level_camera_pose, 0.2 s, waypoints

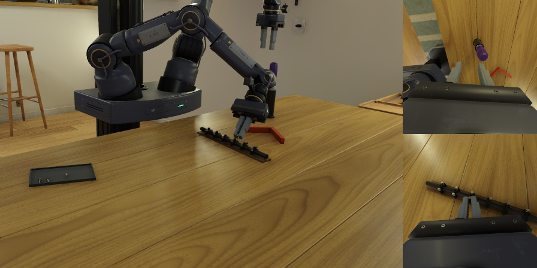R 136 359 1155, -38 65 -66, -87 -2 48, 6. L 267 115 1566, -1 100 0, 59 1 -81, 38. Base. Camera 397, 1 30 95, 100 -5 0
R534590539462565434413498548006 L567529642499600500559501419038 B500500500

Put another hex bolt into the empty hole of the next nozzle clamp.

R534590539462565434413498548000
